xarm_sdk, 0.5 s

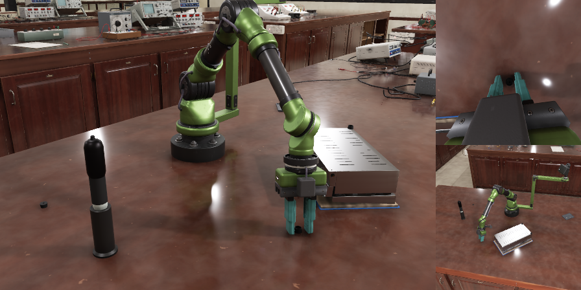R 465 -214 15, 12 -12 -98, -71 -71 0, 28. Camera 789 -906 479, -58 74 -35, 79 62 0
arm.set_servo_cartesian([464.9, -214.4, 15.2, 179.9, -10.0, -45.1])
arm.set_gripper_position(257)

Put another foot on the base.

arm.set_gripper_position(203)
